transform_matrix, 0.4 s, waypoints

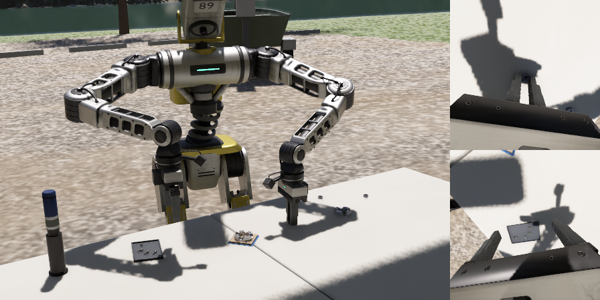R 474 -214 882, 0 1 -100, 100 -2 0, 104. L 419 158 772, 0 0 -100, -100 0 0, 15. Base. Camera 1839 -477 1435, -92 28 -27, 30 95 -3
right matrix: 0.023 1.000 -0.001 0.474 1.000 -0.023 0.011 -0.214 0.011 -0.001 -1.000 0.882; gripper: 0.104
left matrix: -0.003 -1.000 0.001 0.419 -1.000 0.003 0.000 0.158 0.000 -0.001 -1.000 0.772; gripper: 0.015
base: 0.000 0.000 0.000

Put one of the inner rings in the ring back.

right matrix: 0.352 0.936 -0.020 0.474 0.922 -0.343 0.178 -0.162 0.160 -0.081 -0.984 0.889; gripper: 0.065
left matrix: -0.002 -1.000 0.003 0.425 -0.997 0.002 -0.076 0.149 0.076 -0.003 -0.997 0.796; gripper: 0.009
